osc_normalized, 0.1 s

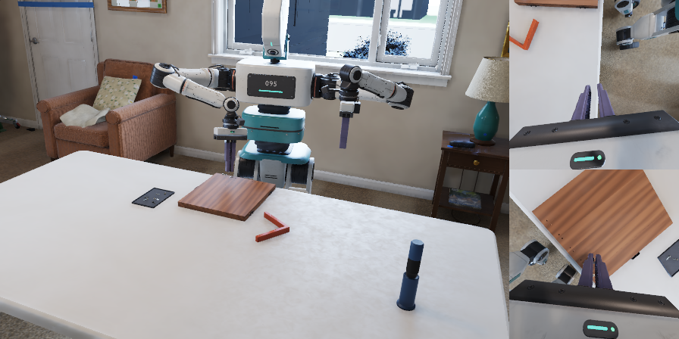R 348 -122 70, 25 4 -97, 53 -84 10, 6. L 389 320 234, 0 0 -100, -100 0 0, 16. Base. Camera 2025 326 767, -91 -19 -37, -21 98 3

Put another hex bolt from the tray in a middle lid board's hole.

[-0.046, 0.040, -0.019, 0.022, 0.052, 0.103, 0.99, 0.000, 0.000, 0.000, 0.000, 0.000, 0.000, 0.75, 0.000, 0.000, 0.000]
